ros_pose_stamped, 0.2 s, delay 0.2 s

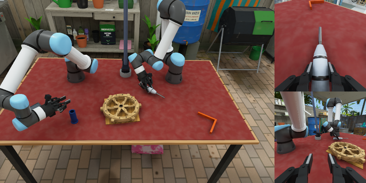R 509 -371 161, -77 63 -10, 63 77 0, 40. L 233 192 34, 49 48 -73, 71 -71 0, 37. Camera 1388 25 1001, -76 5 -65, 3 100 4
right_pose: {position: {x: 0.5086, y: -0.3709, z: 0.1614}, orientation: {x: -0.249, y: -0.698, z: -0.227, w: 0.632}}
right_gripper: {position: 0.0401}
left_pose: {position: {x: 0.2332, y: 0.1921, z: 0.0336}, orientation: {x: -0.858, y: -0.355, z: -0.342, w: 0.140}}
left_gripper: {position: 0.0370}

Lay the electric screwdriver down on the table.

right_pose: {position: {x: 0.5086, y: -0.3708, z: 0.1614}, orientation: {x: -0.249, y: -0.698, z: -0.227, w: 0.632}}
left_pose: {position: {x: 0.2337, y: 0.1919, z: 0.0262}, orientation: {x: -0.859, y: -0.355, z: -0.343, w: 0.139}}
left_gripper: {position: 0.0272}
